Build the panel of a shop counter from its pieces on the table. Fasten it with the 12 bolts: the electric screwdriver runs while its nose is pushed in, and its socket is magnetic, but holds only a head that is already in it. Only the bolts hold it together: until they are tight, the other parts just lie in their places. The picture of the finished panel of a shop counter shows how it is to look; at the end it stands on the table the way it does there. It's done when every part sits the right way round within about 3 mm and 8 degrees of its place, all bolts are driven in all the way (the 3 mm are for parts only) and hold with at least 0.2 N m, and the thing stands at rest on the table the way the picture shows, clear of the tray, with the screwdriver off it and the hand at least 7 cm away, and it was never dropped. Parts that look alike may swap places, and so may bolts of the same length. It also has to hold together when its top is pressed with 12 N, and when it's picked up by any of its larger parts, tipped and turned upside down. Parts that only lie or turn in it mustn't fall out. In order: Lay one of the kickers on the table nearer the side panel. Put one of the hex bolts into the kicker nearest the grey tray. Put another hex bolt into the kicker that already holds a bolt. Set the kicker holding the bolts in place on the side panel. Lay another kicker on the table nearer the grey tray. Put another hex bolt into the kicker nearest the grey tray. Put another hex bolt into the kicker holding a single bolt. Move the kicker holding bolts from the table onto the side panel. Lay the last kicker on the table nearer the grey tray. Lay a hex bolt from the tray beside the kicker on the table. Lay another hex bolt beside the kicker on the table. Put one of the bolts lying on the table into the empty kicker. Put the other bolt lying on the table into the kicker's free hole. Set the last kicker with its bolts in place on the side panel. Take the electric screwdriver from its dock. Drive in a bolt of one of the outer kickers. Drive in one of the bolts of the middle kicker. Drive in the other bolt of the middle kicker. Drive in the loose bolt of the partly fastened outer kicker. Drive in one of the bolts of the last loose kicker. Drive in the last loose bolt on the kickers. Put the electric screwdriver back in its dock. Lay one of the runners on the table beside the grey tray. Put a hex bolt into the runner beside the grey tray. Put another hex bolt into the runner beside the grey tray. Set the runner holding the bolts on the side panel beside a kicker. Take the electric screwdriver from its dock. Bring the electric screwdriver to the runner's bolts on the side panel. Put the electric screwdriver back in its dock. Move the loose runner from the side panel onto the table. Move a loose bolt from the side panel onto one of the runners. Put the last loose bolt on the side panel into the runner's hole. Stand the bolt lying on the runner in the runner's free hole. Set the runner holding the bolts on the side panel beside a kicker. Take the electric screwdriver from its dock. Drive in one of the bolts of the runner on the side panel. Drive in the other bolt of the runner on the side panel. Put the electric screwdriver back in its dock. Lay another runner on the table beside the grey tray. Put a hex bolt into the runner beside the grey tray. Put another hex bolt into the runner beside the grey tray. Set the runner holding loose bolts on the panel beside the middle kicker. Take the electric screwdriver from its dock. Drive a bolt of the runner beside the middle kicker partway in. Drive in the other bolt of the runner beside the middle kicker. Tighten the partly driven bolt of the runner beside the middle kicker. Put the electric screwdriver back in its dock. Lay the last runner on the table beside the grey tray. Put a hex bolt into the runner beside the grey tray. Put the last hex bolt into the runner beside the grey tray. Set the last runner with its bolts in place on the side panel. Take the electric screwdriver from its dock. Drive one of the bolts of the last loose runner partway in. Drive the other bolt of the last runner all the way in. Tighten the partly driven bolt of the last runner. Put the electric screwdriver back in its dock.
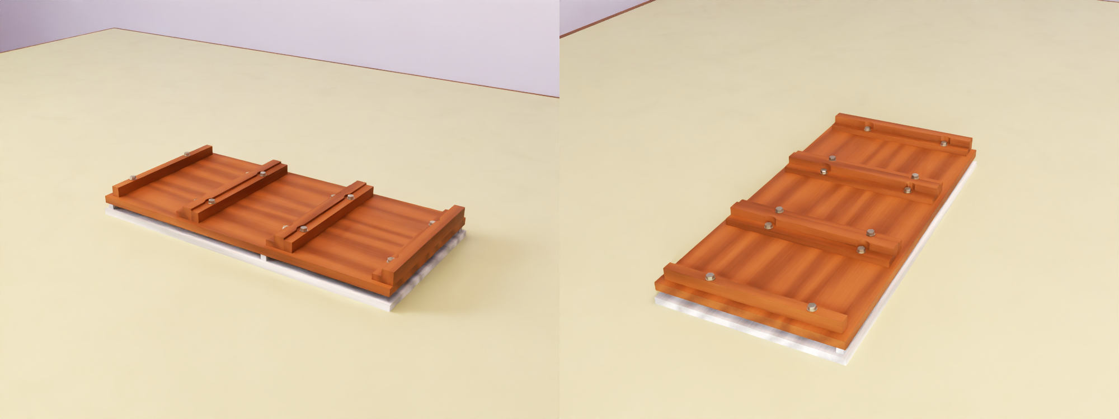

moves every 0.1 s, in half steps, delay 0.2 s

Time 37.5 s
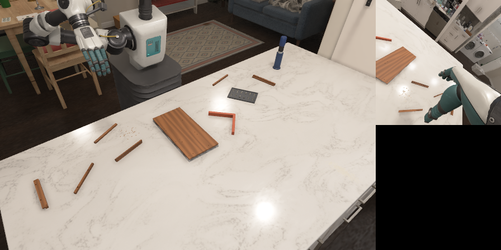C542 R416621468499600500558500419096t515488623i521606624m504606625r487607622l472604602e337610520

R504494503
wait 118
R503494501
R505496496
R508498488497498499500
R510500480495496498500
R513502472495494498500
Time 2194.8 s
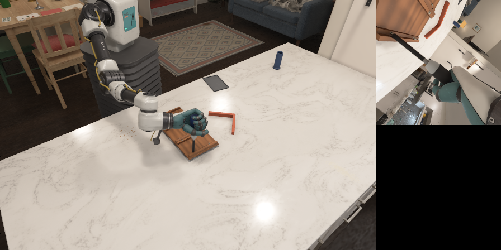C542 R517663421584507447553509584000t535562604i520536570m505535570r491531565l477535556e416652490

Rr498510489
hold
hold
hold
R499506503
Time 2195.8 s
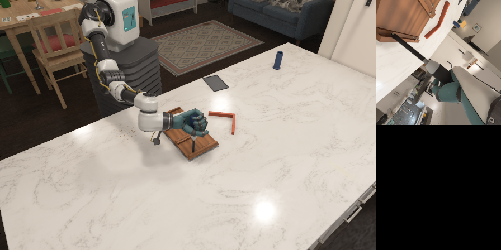C542 R517663421584508446553509584000t535562604i520536570m505535570r491531565l477535556e416652490

Ri501510486
hold
hold
R498508505
hold
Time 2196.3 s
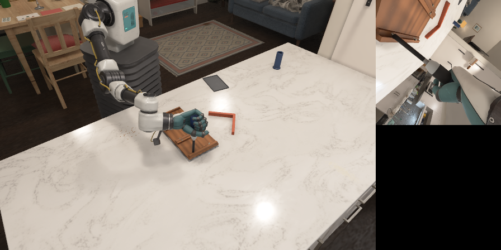C542 R517663421584508446553509584000t535562604i520536570m505535570r491531565l477535556e416652490

Rm500508487
hold
Rr498511490l508513497
hold
hold
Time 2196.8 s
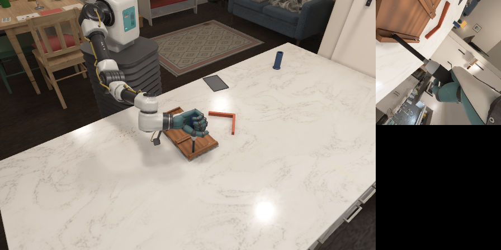C542 R517664421584508447553509584000t535562604i520536570m506535570r491531565l477535556e416652490

hold
hold
hold
Rm499508487
Rr499510489
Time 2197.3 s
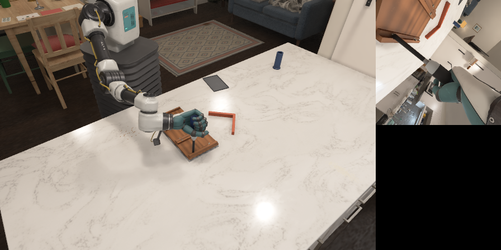C542 R517664421584508447553509584000t535562604i520536570m506535570r491531566l477535556e416652490

hold
R500502504i500510485
R500498504
R503496512491500500500m498509487
R508498523484500503500
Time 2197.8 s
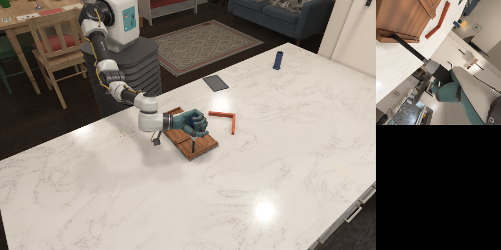C542 R517663421584508446553509584000t535562604i520536570m506535570r491531565l477535556e416652490

R514498535475500507500
R518500543469500510500
R519504546467500513500
R520508548467500513500
R519508546467500513500
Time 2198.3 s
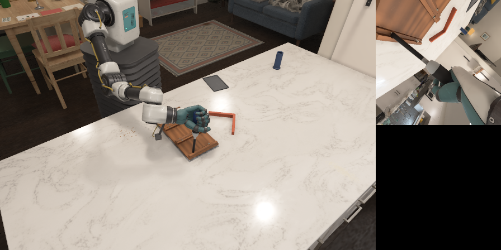C542 R520663429584505445551529581000t535562604i520536570m505535570r491531565l477535556e416659496

R517508541470500512500
R512504530477500508500r498510489
R506496517486500504500
R501490506m499508487
R499484503
